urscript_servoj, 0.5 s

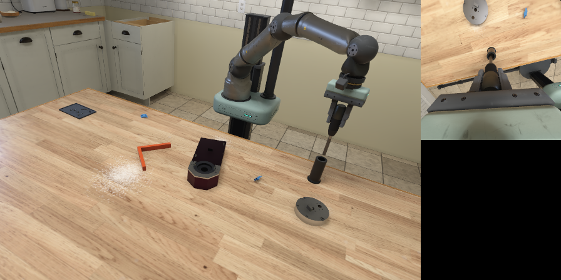R joints -48 44 3 51 -2 85 61, 464 501 248, 0 1 -100, -18 -98 -1, 30. Torso joints 430. Base. Camera 1334 464 617, -77 -35 -53, -46 88 8
servoj([-0.8447, 0.7752, 0.0504, 0.8832, -0.0298, 1.4826, 1.0568])
rq_move(184)
set_torso([0.430])
set_base([0.000, 0.000, 0.0000])

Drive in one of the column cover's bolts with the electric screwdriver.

servoj([-0.8309, 0.7429, 0.0498, 0.9449, -0.0288, 1.4529, 1.0453])
rq_move(255)
